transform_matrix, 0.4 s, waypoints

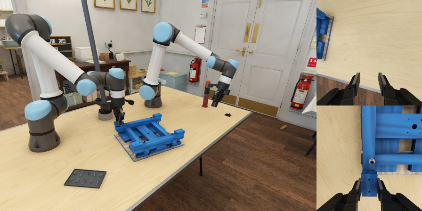R 266 -82 104, 1 0 -100, 96 -27 1, 32. L 571 480 150, -13 -31 -94, -4 95 -31, 42. Camera 1106 -685 624, -62 69 -38, 73 68 4
right matrix: 0.266 0.964 0.007 0.266 0.964 -0.266 -0.002 -0.082 0.000 0.008 -1.000 0.104; gripper: 0.032
left matrix: -0.991 -0.042 -0.130 0.571 0.000 0.951 -0.309 0.480 0.137 -0.307 -0.942 0.150; gripper: 0.042

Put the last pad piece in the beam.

right matrix: 0.266 0.964 0.006 0.266 0.964 -0.266 -0.001 -0.082 0.001 0.006 -1.000 0.104; gripper: 0.023
left matrix: -0.975 -0.018 -0.222 0.605 0.006 0.995 -0.103 0.634 0.223 -0.102 -0.970 0.126
